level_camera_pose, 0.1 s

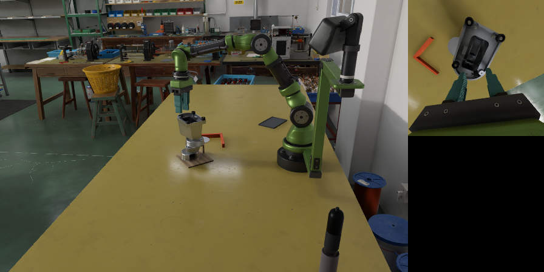R -106 421 1285, -4 100 -6, -47 -7 -88, 44. Camera 648, -1 39 92, 100 4 0
R474605571496600494453493412044

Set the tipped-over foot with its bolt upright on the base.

R474606571497600492453492412017
